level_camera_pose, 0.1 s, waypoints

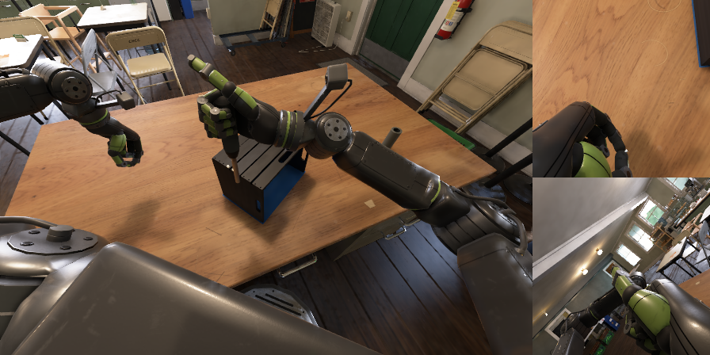R -112 177 228, -82 -11 -57, -55 -16 82, 0, tips 64 95 80, 22 35 62, 5 32 57, -11 29 54, -28 42 70. L -364 416 338, -3 83 -56, -6 -56 -83, 0, tips 18 -40 106, 19 -53 108, 7 -43 68, -10 -42 60, -21 -41 54. Base. Camera 608, 0 81 59, 100 0 0
R472544307418489443445484582000t500500500i500500500m500500500r500500500l500500500 L409604335497583444494444417000t500500500i500500500m500500500r500500500l500500500 B500500500

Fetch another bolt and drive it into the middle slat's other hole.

R472544307418489444446484582000i500502500m500503499r500503497l500500499 L422600339488583445465445424001t499498499i500502499m500500501
